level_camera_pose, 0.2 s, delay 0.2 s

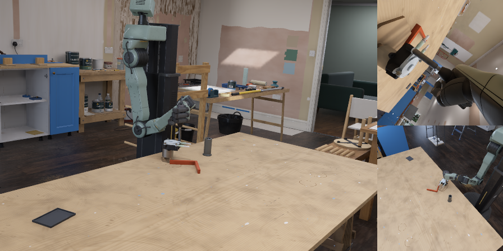R -74 405 1917, -75 7 -65, 66 3 -75, 0, tips 44 75 124, 27 47 79, 7 46 79, -13 43 72. Base. Camera 615, 1 22 98, 100 -7 0
R482601729425507435566503425000t500500500i500500500m500500500r500500500 B500500500

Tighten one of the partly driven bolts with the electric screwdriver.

R481603729424506435566504425000t499502498i501509490m500510495r499508493
